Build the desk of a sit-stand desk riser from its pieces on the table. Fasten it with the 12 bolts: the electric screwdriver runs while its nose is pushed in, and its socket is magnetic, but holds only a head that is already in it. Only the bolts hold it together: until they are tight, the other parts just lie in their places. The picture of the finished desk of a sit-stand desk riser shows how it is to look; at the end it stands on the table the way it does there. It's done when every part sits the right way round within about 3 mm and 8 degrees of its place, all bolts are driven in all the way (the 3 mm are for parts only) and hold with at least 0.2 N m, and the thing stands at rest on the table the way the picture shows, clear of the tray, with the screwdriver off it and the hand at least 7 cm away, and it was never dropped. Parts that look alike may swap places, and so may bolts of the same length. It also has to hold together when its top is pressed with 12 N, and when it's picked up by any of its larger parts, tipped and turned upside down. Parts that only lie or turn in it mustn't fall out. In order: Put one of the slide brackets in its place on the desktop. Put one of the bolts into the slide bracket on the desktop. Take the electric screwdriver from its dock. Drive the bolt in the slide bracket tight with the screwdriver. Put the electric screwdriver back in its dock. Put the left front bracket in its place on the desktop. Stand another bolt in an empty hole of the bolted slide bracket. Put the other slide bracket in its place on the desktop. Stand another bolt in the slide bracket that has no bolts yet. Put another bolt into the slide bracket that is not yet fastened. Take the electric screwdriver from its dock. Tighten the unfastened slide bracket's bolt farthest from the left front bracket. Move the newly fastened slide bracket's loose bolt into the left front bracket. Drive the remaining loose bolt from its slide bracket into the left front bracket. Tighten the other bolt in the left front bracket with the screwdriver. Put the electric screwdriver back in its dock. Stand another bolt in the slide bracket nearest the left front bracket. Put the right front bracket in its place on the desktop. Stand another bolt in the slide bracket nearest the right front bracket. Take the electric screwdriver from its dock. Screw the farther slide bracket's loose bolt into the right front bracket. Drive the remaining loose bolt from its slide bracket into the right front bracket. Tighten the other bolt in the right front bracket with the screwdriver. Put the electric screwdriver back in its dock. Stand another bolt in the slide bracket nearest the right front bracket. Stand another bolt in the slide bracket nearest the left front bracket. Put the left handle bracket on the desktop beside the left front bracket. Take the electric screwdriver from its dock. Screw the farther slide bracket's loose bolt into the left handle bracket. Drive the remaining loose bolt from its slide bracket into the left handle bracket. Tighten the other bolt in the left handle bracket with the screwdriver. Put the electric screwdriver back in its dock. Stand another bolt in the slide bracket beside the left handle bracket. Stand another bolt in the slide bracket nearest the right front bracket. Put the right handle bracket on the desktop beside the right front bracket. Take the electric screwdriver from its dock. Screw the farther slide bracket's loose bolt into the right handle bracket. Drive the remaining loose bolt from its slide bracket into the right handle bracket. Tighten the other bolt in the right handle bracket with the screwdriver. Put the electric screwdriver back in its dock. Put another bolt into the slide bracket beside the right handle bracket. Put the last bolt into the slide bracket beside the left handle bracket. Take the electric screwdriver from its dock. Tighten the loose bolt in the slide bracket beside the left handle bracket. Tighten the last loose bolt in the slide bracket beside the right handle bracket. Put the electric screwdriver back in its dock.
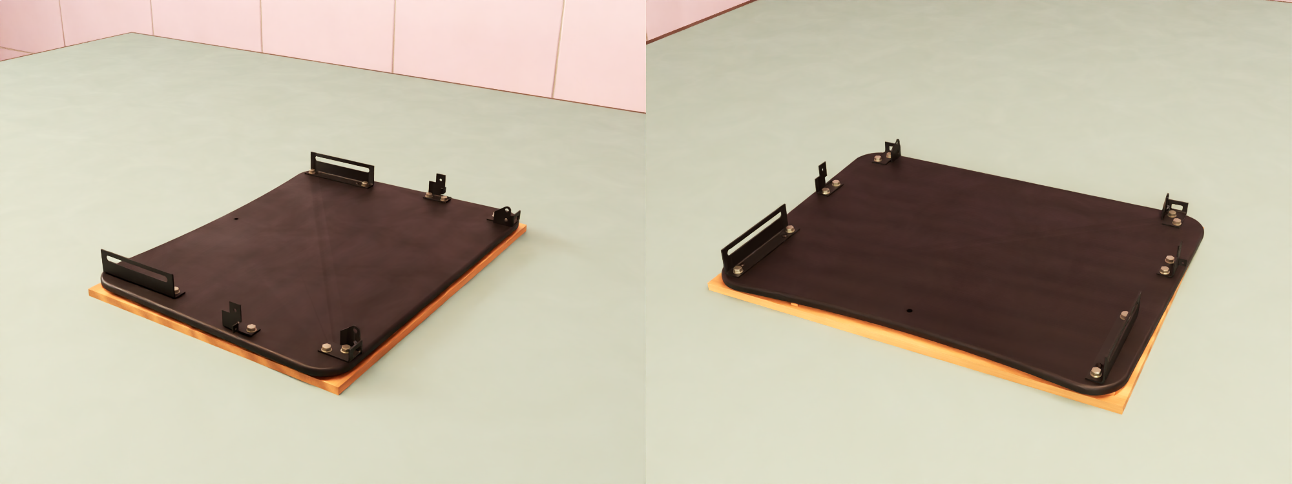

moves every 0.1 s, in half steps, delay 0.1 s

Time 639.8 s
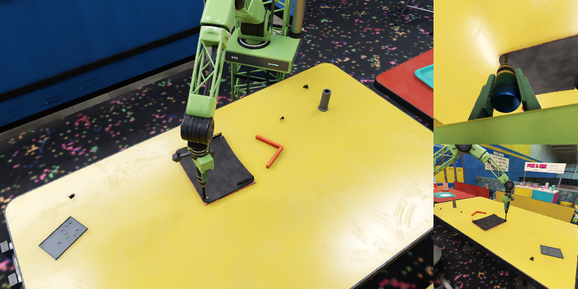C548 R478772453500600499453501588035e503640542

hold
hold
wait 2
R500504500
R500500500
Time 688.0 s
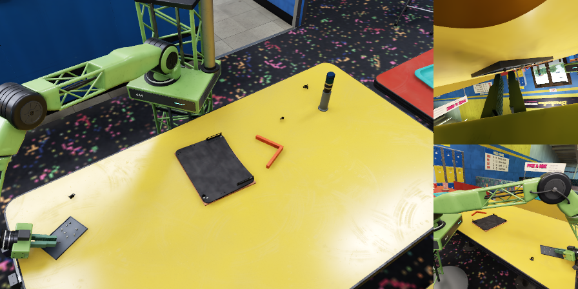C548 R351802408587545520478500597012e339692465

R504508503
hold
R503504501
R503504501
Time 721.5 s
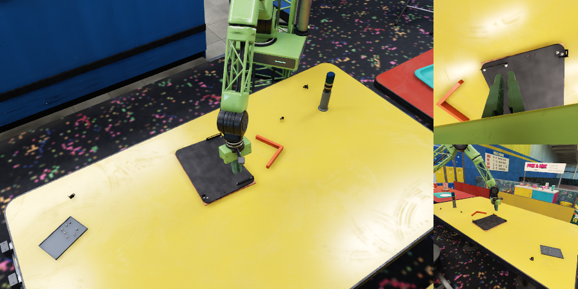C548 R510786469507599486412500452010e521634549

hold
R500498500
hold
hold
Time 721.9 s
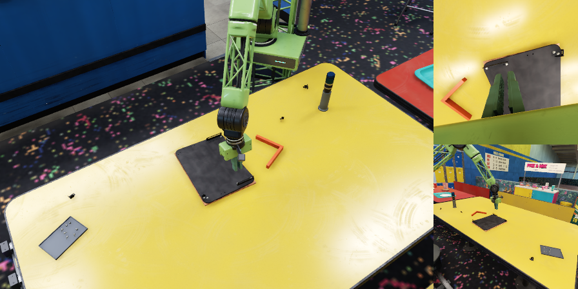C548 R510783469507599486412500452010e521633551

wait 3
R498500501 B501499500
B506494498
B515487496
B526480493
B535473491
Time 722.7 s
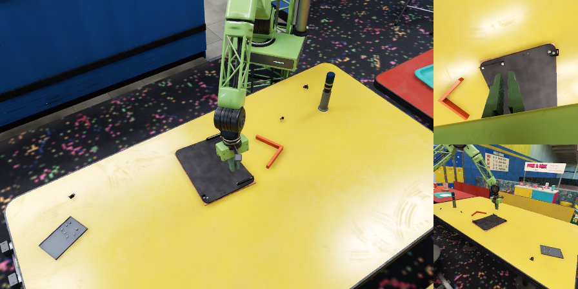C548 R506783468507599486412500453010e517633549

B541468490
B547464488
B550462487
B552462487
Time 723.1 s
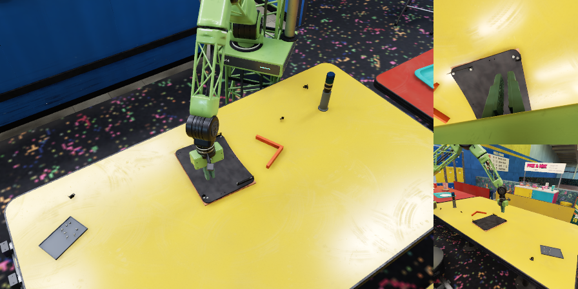C548 R481783457507599486411500455010e494633539

B551463488
B549465489
B544470489
B537475490
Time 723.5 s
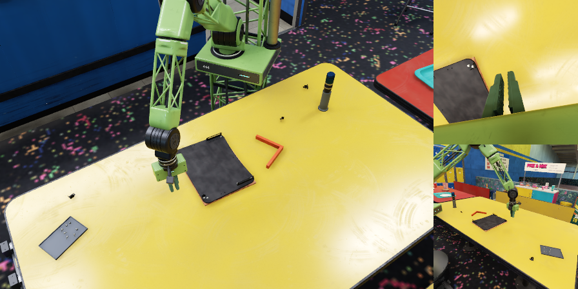C548 R448783445507599486409500459010e466633525

B528481493
B519488496
B509494498
hold
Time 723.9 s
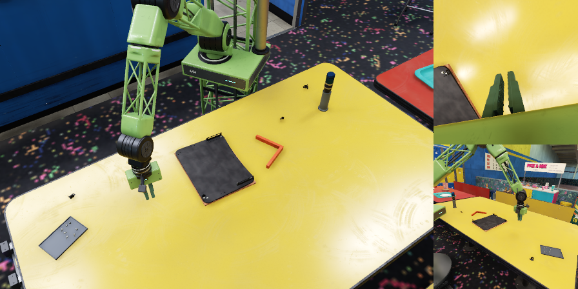C548 R430783438506599486408500461010e449633518

hold
hold
hold
R500500500
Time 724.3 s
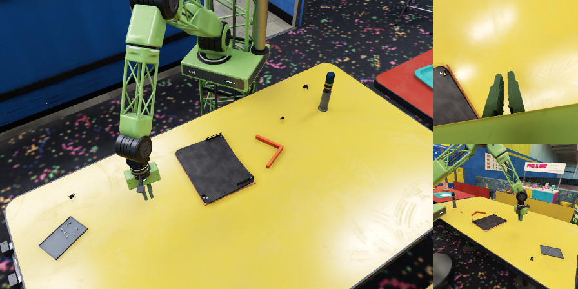C548 R430783438506599486408500461010e449633518

hold
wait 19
R498500501500500500505
R485498505502506499500
R467496509504512500504
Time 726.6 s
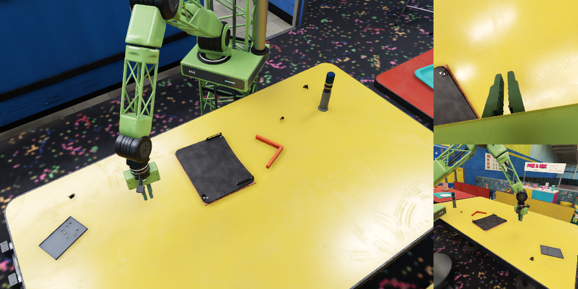C548 R430783438506599486408500461012e448633518

R445496515508520498500
R427500519511528499505
R413504522513532498500
R409508523514534498504
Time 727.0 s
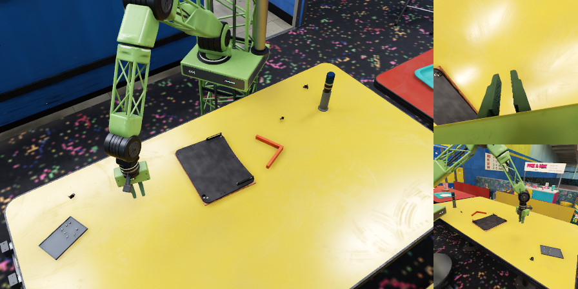C548 R418783441505599490403503475020e442634519

R408510526514536498500
R409512528515534499505
R412512529515534499500
R411514527516534497504
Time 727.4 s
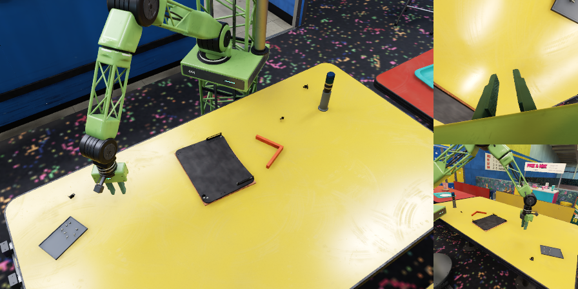C548 R399784447506600500400506501029e430639520

R409520523516534497500
R408524522517534499500
R408528522517534499500
R408530522514534498500
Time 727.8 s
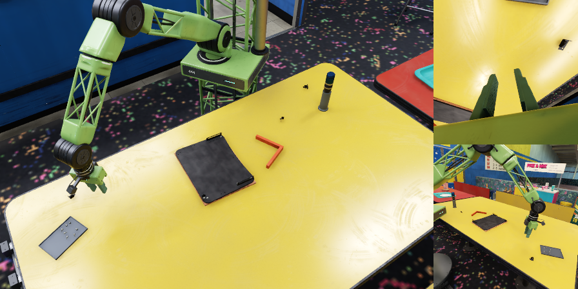C548 R380788452509599510404506527033e416648519

R412534524516534497500
R417532526516532497500
R426530522514528498500
R437526517513524498500
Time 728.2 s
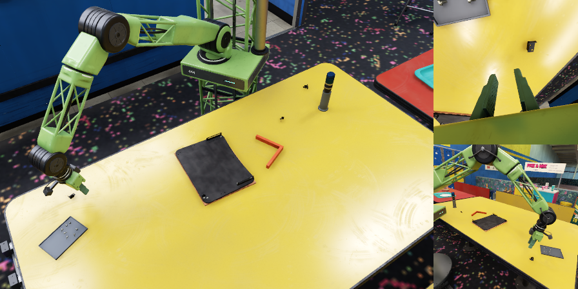C548 R361795457515597519414504551033e402661519

R454522511509518500500
R469516506504512500500
R485508505
hold
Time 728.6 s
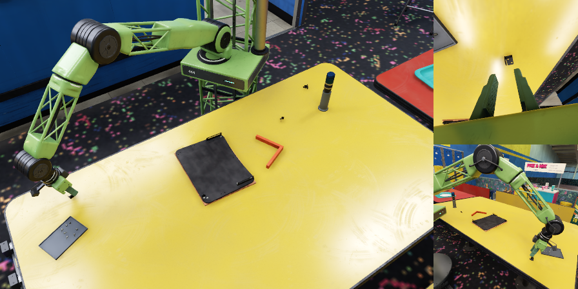C548 R350800460520595523422501563033e393671519

R500500500
hold
hold
R500500500502500499500
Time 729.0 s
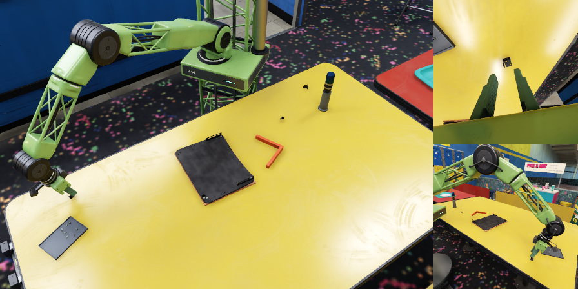C548 R349800460520595523423501563033e393671519

hold
hold
hold
hold
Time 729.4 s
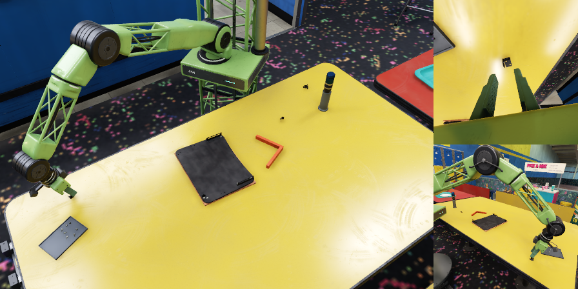C548 R349800460520595524423500563033e393672519

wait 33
R500504500500500500487
R501512502
R502522504500500500481
R504528503
R504528503
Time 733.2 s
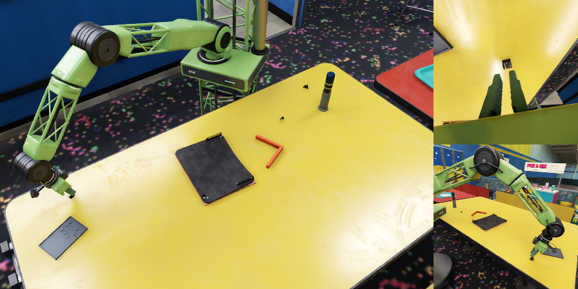C548 R350802461520595524423500563008e393673519

R504522503
R502512504
hold
hold
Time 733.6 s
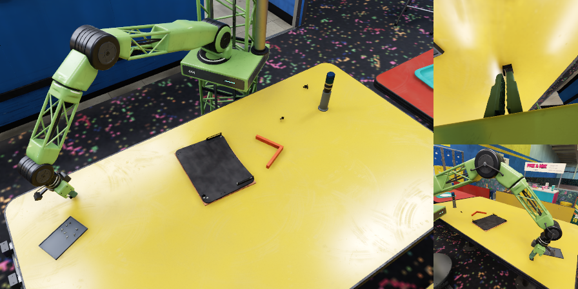C548 R350807461520595524423500563006e392675518

R500500500500498500494
hold
hold
hold
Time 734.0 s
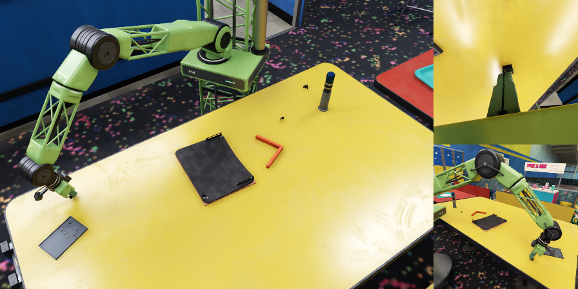C548 R350807461520595524422500563001e392675518

hold
hold
hold
hold
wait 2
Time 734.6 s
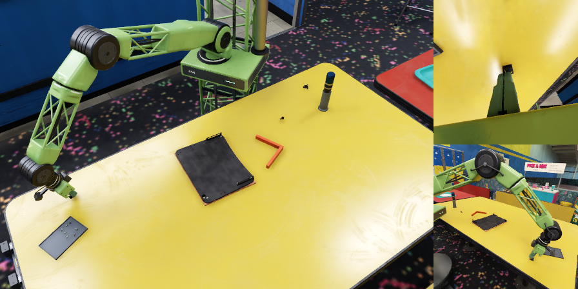C548 R350807461520595524422500563000e392675518

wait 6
R503490501
R505478502498502501500
R523464511498504501500
R546458522498506501500
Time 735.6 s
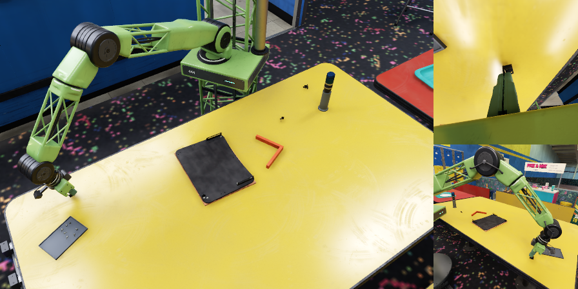C548 R351804462520595523423501563000e393673518

R567454532499508503500
R579456540498508501500
R584462542498508501500
R584466542498510501500
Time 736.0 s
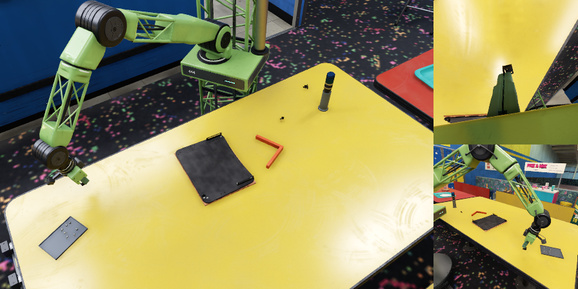C548 R366795469519596520426501568000e401657523

R586470541498510501500
R587474538497510499500
R589478537497510499500
R589482542499510498500
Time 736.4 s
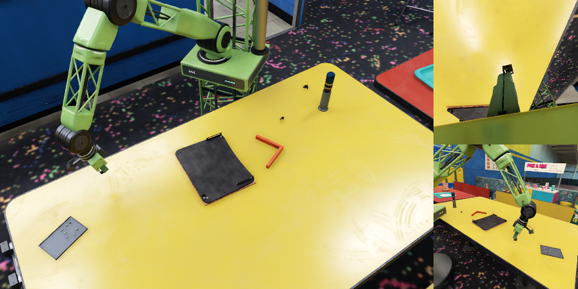C548 R385789477520597517432501573000e411641528

R590484544499510498500
R588488544499510498500
R588494544499512498500
R587500543499512498500
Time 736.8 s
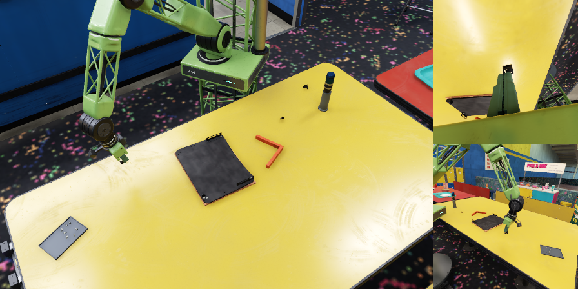C548 R404786487521597514438503578000e421630532

R587504543502510499500
R587508543501510497500
R589512542503510496500
R588514544503510496500
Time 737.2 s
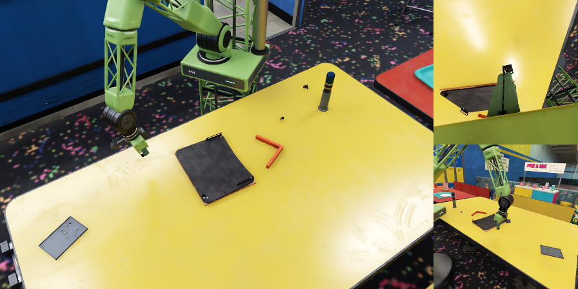C548 R424787496523596512444503583000e431624534

R587520543503510496500
R583522544503510496500
R577526541505510497500
R567526534505508497500
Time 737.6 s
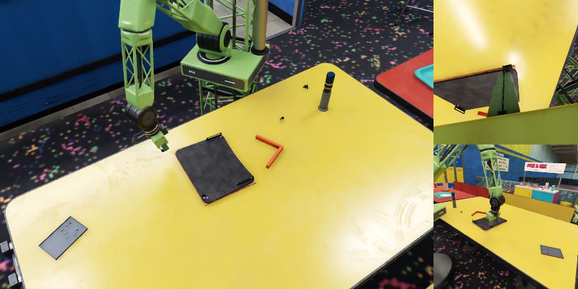C548 R442792505526596513451502587000e439622532

R547528524
R525526515502502499500
R510520506502502499500
hold
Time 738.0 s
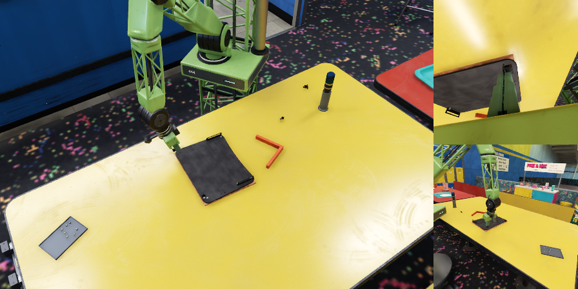C548 R451798510527595514454500589000e443625527

hold
hold
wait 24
R502502499
R504504498
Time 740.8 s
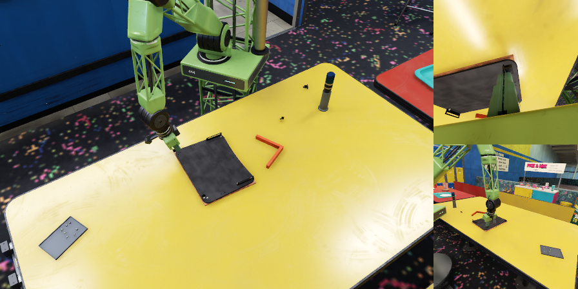C548 R451798510527595514454500589000e443626526

R508506498
R508506498
R508506498
R506508499
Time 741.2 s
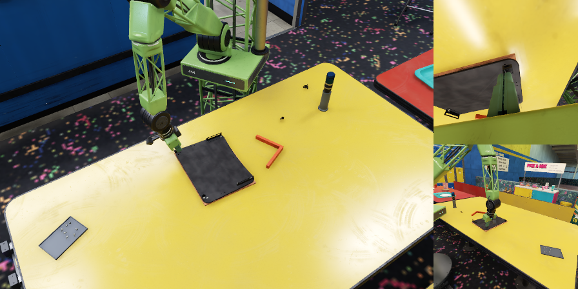C548 R452799510527595514454500589000e444627525

R506508499
R506510499
R504510500
R502510499
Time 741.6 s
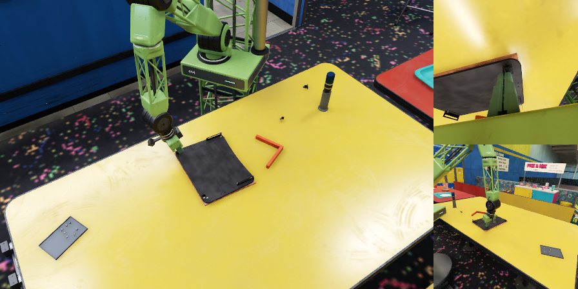C548 R454801509527595514454500589000e444628523

R500508500
R500506500
R500504500
R498502501
